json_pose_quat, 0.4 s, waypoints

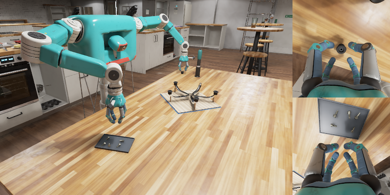R 425 -371 87, 0 0 -100, -97 24 0, 22, tips 0 -18 123, 17 0 123, 0 18 123, -18 0 123. L 271 701 45, 0 0 -100, 95 -32 0, 50, tips 0 32 123, 31 0 123, 0 -32 123, -32 0 123. Base. Camera 930 -890 512, -51 76 -41, 83 56 0
{"right": {"position": [0.425, -0.371, 0.087], "rotation": [0.000, 0.618, -0.786, 0.001], "gripper": 0.022, "thumb": [0.000, -0.018, 0.123], "index": [0.017, 0.000, 0.123], "middle": [0.000, 0.018, 0.123], "ring": [-0.018, 0.000, 0.123]}, "left": {"position": [0.271, 0.701, 0.045], "rotation": [0.000, -0.811, -0.585, 0.002], "gripper": 0.050, "thumb": [0.000, 0.032, 0.123], "index": [0.031, 0.000, 0.123], "middle": [0.000, -0.032, 0.123], "ring": [-0.032, 0.000, 0.123]}, "base": [0.000, 0.000, 0.000]}

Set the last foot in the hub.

{"right": {"position": [0.426, -0.371, 0.086], "thumb": [0.000, -0.017, 0.123], "ring": [-0.017, 0.000, 0.123]}, "left": {"position": [0.268, 0.700, 0.018], "thumb": [0.000, 0.031, 0.123], "ring": [-0.032, 0.000, 0.124]}}
